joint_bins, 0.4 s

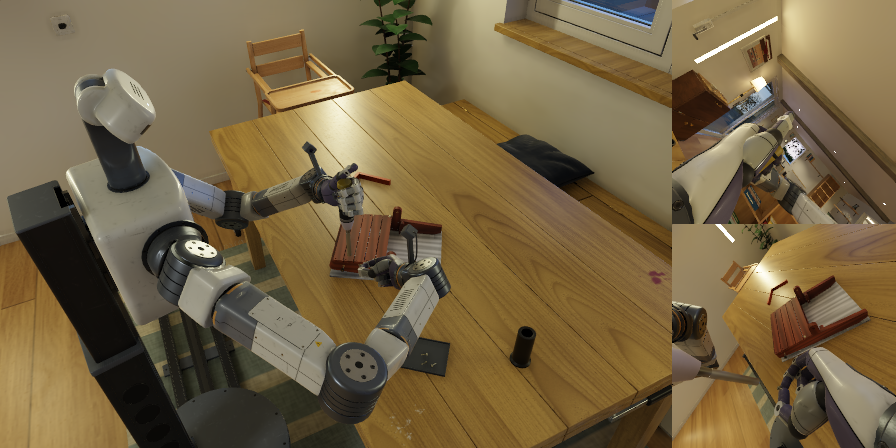R joints 56 67 -70 97 135 -64 16, 442 -201 188, -64 70 -33, 76 48 -44, 0, tips 18 41 106, 20 53 107, 6 45 62, -10 43 56, -22 42 51. L joints 42 3 -48 98 122 -36 19, 395 -201 414, -71 -66 25, -71 65 -27, 0, tips 68 -94 80, 22 -49 87, 5 -45 83, -11 -42 79, -29 -46 75. Torso joints 681. Base. Camera -34 -925 1037, 39 67 -63, 83 -55 -7

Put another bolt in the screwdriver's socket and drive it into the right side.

123 101 127 89 157 85 129 1 128 128 128 128 128 128 128 128 128 128 128 128 128 128 128 128 128 128 128 128 128 128 0 128 128 128 128 128 128 128 128 128 128 128 128 128 128 128 128 128 128 128
